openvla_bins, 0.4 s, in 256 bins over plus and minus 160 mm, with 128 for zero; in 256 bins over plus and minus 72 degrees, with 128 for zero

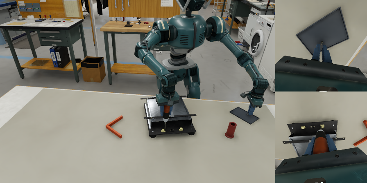R 152 115 1067, 0 81 58, -97 14 -19, 34. L 718 132 1261, 1 85 53, 15 -52 84, 10. Base. Camera 822, -2 -85 -53

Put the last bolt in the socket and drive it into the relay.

131 105 114 128 128 128 0 128 135 134 128 127 127 23 128 128 128
